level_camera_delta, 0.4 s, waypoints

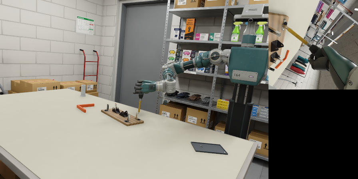R 18 222 1251, -80 15 58, -59 -1 -81, 0, tips 35 65 102, 20 39 66, 5 37 66, -9 34 62, -22 32 59. Base. Camera 420, 2 18 98, 100 -9 0

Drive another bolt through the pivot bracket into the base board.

R434495556496509493501t499500500i501508491m500508493r499508493l500508490 B500500500
